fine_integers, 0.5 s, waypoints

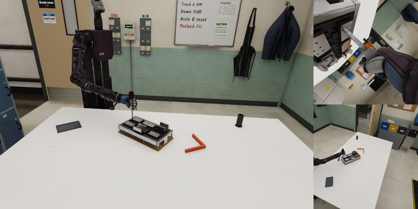R 651 -91 172, 99 -10 -10, 8 98 -16, 0, tips 30 53 86, 16 29 60, 5 28 60, -7 24 57, -18 24 55. Base. Camera 1539 -703 671, -68 61 -41, 66 75 2
65138,-9120,17167,-485,16691,-1947,0,3003,5315,8619,1639,2939,5984,481,2759,6007,-733,2431,5650,-1794,2384,5510,0,0,0

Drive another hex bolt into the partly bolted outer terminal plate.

65090,-9132,16915,-477,16680,-1967,0,2878,5515,8527,1753,3920,4612,433,3830,4998,-870,3622,4649,-1869,3407,3635,-3,-6,1
